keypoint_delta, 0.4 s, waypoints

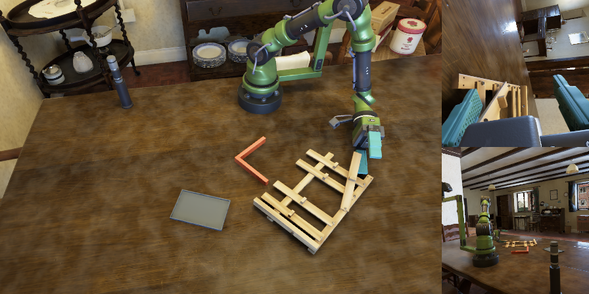R 385 670 529, -16 24 -96, -4 -97 -24, 94. Camera 1508, -3 74 67, 100 4 0

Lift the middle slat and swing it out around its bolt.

R499502502503491494497498502
